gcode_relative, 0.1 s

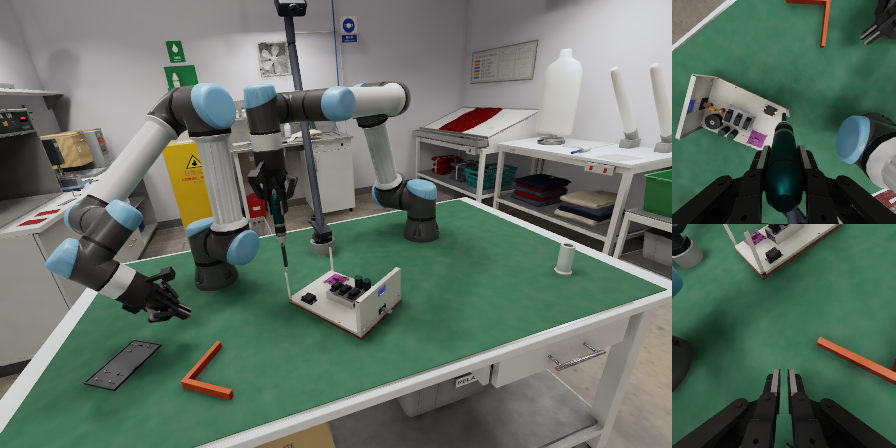R 382 -477 868, -15 60 -79, 98 -4 -21, 8. L 335 -186 1092, 0 -1 -100, -54 -84 0, 30. Camera 1167 -251 1360, -89 24 -38, 29 95 -8

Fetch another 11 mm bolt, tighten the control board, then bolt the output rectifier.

T1 G91 G1 X-2.5 Y-13.0 Z-2.2 A-4.0 B0.6 C-1.4 S9.0
T2 G91 G1 X-8.2 Y15.2 Z-4.3 A0.0 B0.0 C0.0 S19.9
